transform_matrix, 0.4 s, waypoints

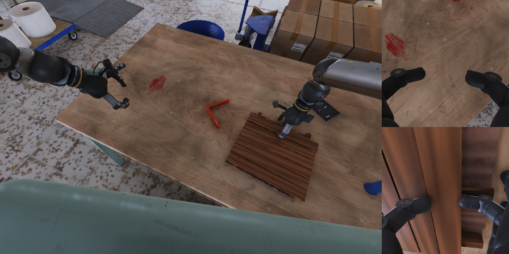R 548 -340 39, -14 6 -99, 91 -39 -15, 33, tips 0 -27 129, 23 78 145, 0 24 131, -23 84 143. L 503 292 243, 41 -51 -76, -89 -42 -20, 49, tips 0 34 129, 23 -103 129, 0 -32 131, -23 -102 129. Base. Camera 122 10 696, 51 7 -86, 14 -99 0
right matrix: 0.395 0.908 -0.140 0.548 0.919 -0.390 0.062 -0.340 0.002 -0.153 -0.988 0.039; gripper: 0.033; thumb: 0.000 -0.027 0.129; index: 0.023 0.078 0.145; middle: 0.000 0.024 0.131; ring: -0.023 0.084 0.143
left matrix: 0.218 -0.888 0.406 0.503 -0.756 -0.416 -0.505 0.292 0.618 -0.197 -0.761 0.243; gripper: 0.049; thumb: 0.000 0.034 0.129; index: 0.023 -0.103 0.129; middle: 0.000 -0.032 0.131; ring: -0.023 -0.102 0.129
base: 0.000 0.000 0.000

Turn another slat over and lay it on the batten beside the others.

right matrix: 0.395 0.908 -0.139 0.548 0.919 -0.390 0.062 -0.340 0.002 -0.152 -0.988 0.034; gripper: 0.018; thumb: 0.000 -0.009 0.118; middle: 0.000 0.001 0.121; ring: -0.023 0.089 0.140
left matrix: 0.218 -0.888 0.406 0.503 -0.756 -0.416 -0.506 0.292 0.618 -0.197 -0.761 0.243; index: 0.023 -0.102 0.129; middle: 0.000 -0.033 0.131; ring: -0.023 -0.102 0.130
